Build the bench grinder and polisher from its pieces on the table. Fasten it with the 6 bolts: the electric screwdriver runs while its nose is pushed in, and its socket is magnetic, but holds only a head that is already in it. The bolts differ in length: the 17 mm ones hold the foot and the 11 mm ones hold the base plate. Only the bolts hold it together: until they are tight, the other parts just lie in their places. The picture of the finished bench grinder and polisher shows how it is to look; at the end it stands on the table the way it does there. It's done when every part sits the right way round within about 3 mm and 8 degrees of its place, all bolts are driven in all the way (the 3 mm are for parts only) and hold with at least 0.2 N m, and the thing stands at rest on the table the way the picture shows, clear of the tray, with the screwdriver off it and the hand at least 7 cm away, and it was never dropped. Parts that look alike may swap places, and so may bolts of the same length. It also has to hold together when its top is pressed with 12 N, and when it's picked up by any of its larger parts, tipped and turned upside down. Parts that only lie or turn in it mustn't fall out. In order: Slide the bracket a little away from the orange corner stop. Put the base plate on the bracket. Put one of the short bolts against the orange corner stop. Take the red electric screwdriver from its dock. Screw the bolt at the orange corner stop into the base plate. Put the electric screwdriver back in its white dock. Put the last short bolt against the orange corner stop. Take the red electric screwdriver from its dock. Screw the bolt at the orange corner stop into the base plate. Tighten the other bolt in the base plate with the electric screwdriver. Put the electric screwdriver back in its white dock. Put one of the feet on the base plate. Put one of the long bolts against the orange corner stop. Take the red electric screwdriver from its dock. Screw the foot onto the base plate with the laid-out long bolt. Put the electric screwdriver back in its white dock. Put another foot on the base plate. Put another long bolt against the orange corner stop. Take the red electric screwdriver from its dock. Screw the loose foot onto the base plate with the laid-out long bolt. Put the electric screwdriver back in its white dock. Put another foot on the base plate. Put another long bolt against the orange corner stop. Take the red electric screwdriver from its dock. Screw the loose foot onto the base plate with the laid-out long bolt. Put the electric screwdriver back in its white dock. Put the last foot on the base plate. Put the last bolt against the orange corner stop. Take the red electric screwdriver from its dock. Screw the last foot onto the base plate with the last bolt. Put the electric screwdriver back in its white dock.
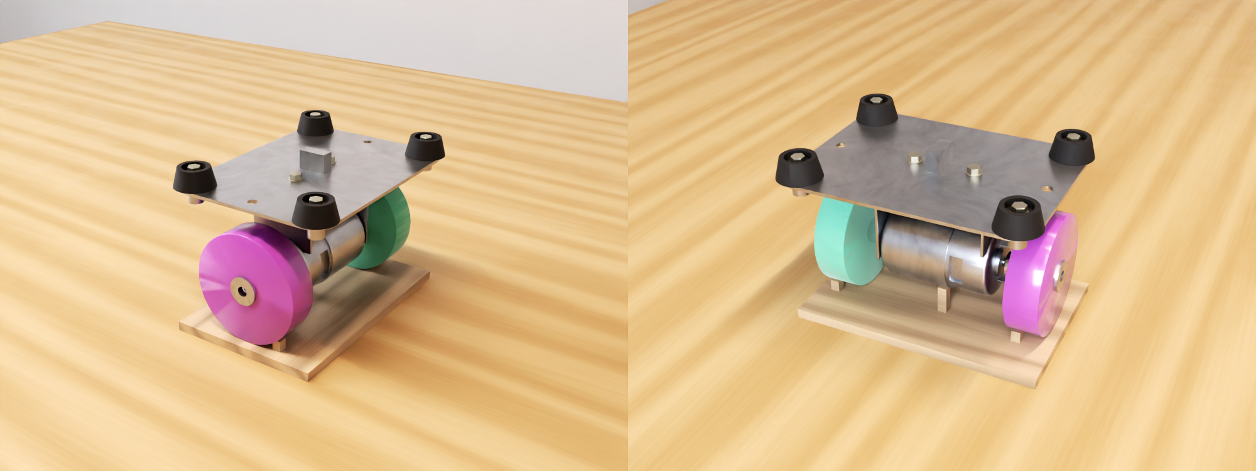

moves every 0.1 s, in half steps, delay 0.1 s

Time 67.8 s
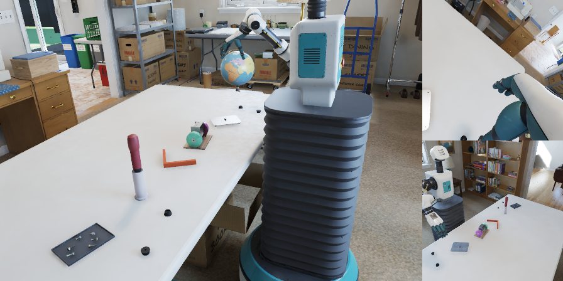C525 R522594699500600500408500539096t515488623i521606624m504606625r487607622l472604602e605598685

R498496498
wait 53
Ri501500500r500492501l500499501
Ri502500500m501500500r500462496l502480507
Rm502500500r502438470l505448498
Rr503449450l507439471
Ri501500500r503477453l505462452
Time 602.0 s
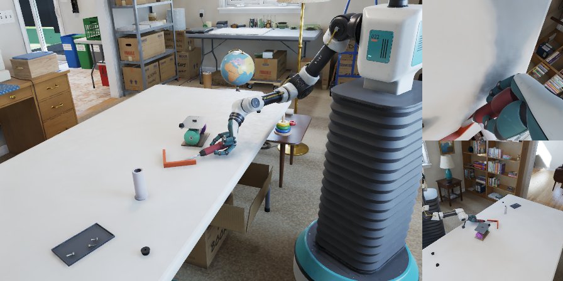C525 R496661572412526460548559434023t515531623i523568625m507570625r490543556l478542551e597617638

R490496498
R490494498
R492494498t501516495
R491494496
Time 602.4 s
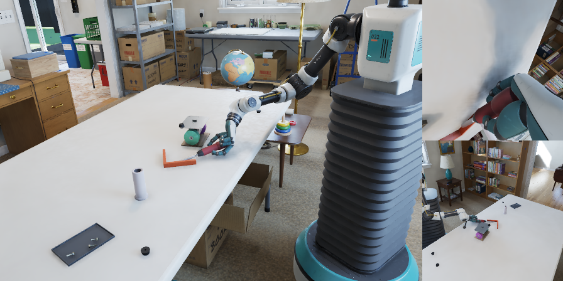C525 R493661572412526460548559435023t515531623i523568625m507570625r490543556l478542551e596617637

R491496496
R491496496
R490494498
R490494498
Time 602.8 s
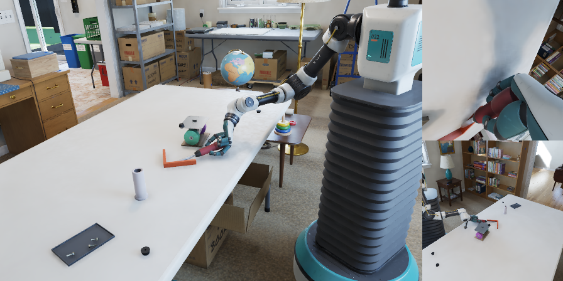C525 R491661571412526460548559434023t516531623i523568625m507570625r490543556l478542551e594617634

R490494498
R493496496
R492494498
R496494499
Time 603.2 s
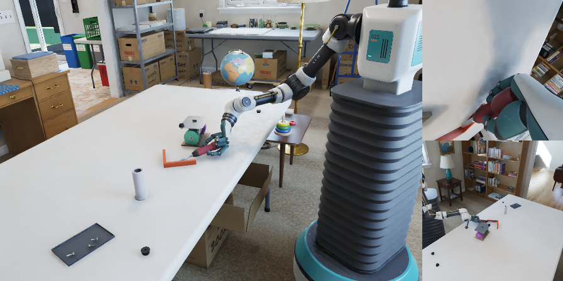C525 R488661571412527460548559434023t516531623i523568625m507570625r490543556l478542551e592617633

R496494499
R502496498
R504494499
hold
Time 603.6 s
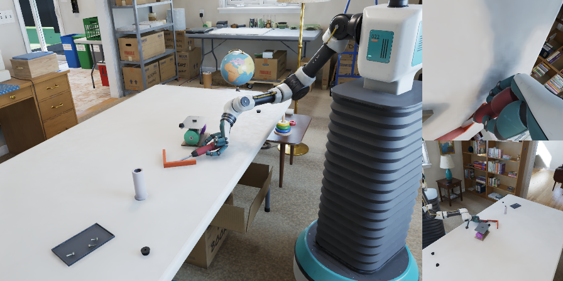C525 R488661571412527460548559435023t516531623i523568625m507570625r490543556l478542551e592617633

hold
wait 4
R504496499502498500500
R506494499502496500500
R504494501500494500500
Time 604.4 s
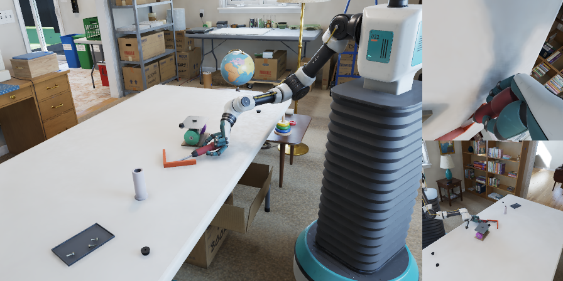C525 R488661571413527459548559435023t516531623i523568625m507570625r490543556l478542551e592616633

R500494502500494500500
R498494502
R498496500
hold
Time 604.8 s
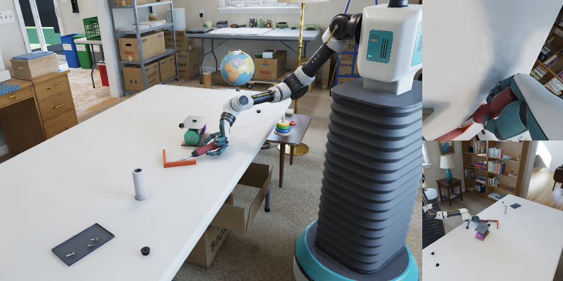C525 R488661571414527457550559437023t516531623i523568625m507570625r490543556l478542551e590616633

R501496496
R501496494
R502496492
R502496490
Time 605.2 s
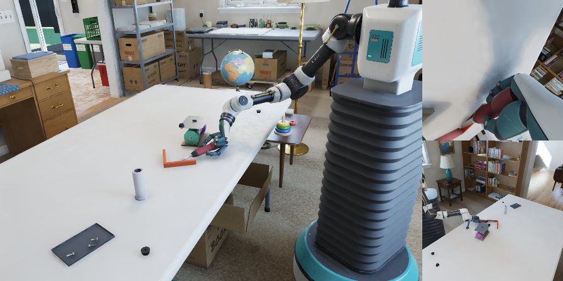C525 R488661571414527457550559437023t516531623i523568625m507570625r490543556l478542551e591616632

R502496490
R500496492
R497496493500498500500
R495496495
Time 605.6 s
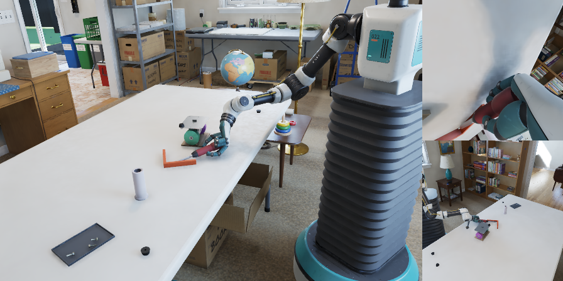C525 R488661570414527457550559437023t516531623i523567625m507570625r490543556l478542551e591616632

hold
R495496495
R495496495
R493496494
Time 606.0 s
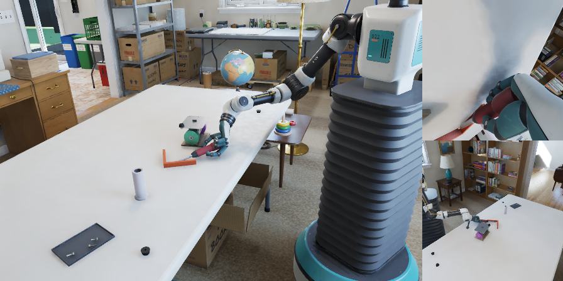C525 R488661570414527457550559437023t515531623i523567625m507570625r490543556l478542551e590616631

Ri499492498
R495496495
hold
R495496495
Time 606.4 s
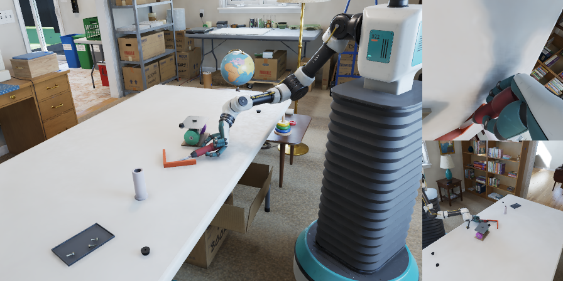C525 R487661569414527457550559437023t515531623i524567625m507570625r490543556l478542551e590616631

R493496494m499490497
hold
R493494494
R491494494
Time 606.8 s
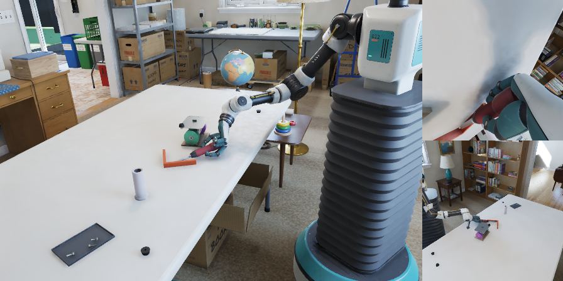C525 R487661569414527457550559437023t515531623i524567625m506570625r490543556l478542551e590616630

Rt502517495
R491496494
hold
R491496494
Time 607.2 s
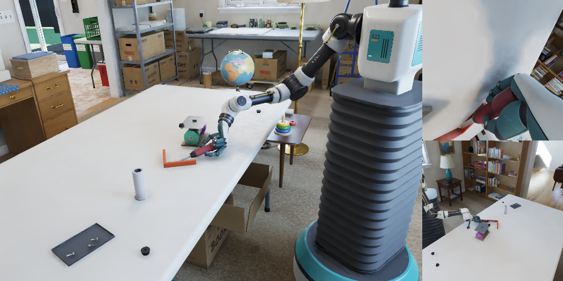C525 R486661569414527457550559437023t515531623i524567625m506570625r490543556l478542551e589616630

R500496498
R501496496
hold
hold
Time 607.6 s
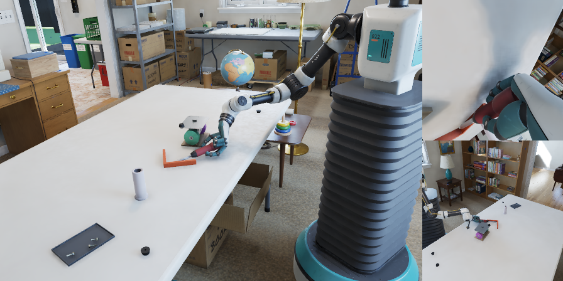C525 R487661569414527457550559437023t515531623i524567625m506570625r490543556l478542551e590616631

hold
hold
Rt503517495
R499494496
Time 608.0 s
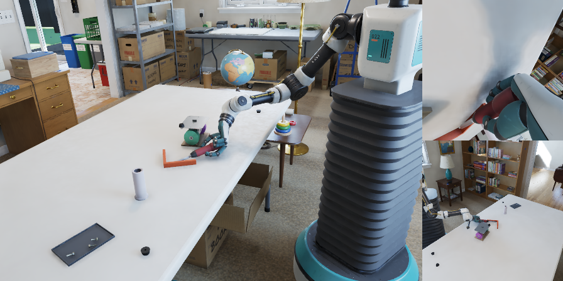C525 R487661569414527457550559437023t515531623i524567625m506570625r490543556l478542551e590616631

R503492496
R506486499
R507478506
R510470512t500516495
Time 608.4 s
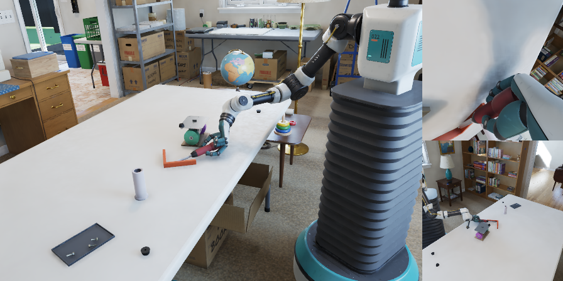C525 R487660570414527457550559437023t517531624i524568625m506570625r490543556l478542551e590616633

R511462515i499490497
R510462510
hold
hold
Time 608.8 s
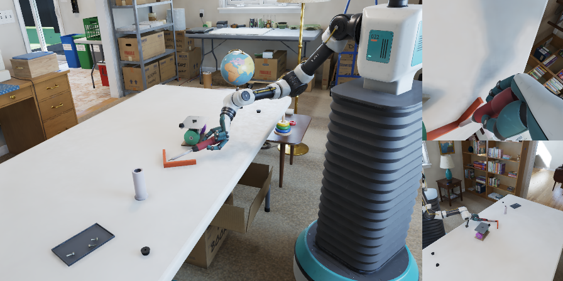C525 R489654572414527456551559437023t517531624i524568625m506570625r490543556l478542551e591613638

R502496498t499516495
hold
R502494500
hold
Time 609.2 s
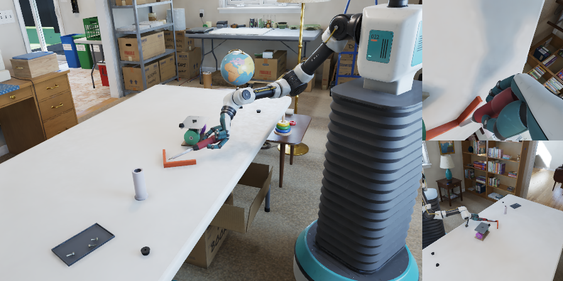C525 R489654572414527456551559437023t517531624i524568625m506570625r490543556l478542551e591613638

Ri498491498
hold
hold
Rt499516494
